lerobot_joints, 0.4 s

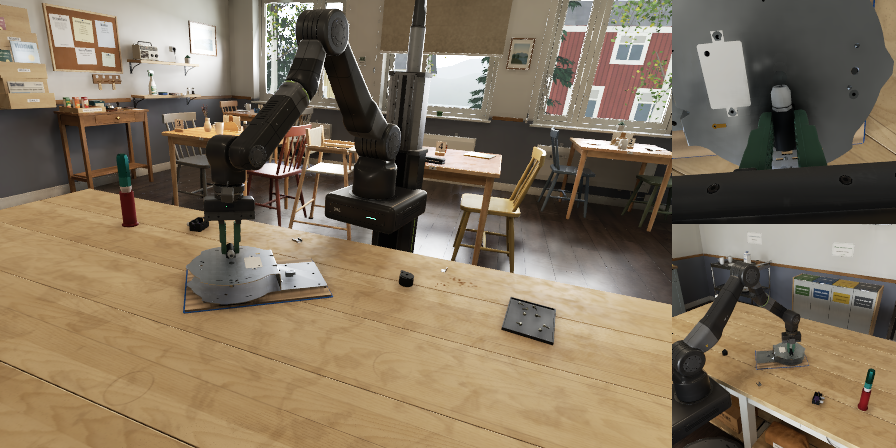R joints 1 55 73 5 47 125, 648 -64 837, 7 6 -100, 77 -64 2, 18. Torso joints 463. Base. Camera 1258 608 1227, -80 -50 -34, -55 84 5
{"j1.pos": 1.3, "j2.pos": 55.3, "j3.pos": 73.3, "j4.pos": 5.1, "j5.pos": 47.2, "j6.pos": 125.1, "grip.pos": 16, "t1.pos": 462.8, "forward.pos": 0.0, "left.pos": 0.0, "turn_left.pos": 0.0}

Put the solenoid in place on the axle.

{"j1.pos": 1.4, "j2.pos": 55.6, "j3.pos": 73.3, "j4.pos": 5.2, "j5.pos": 46.9, "j6.pos": 125.0, "grip.pos": 30, "t1.pos": 462.7, "forward.pos": 0.0, "left.pos": 0.0, "turn_left.pos": 0.0}
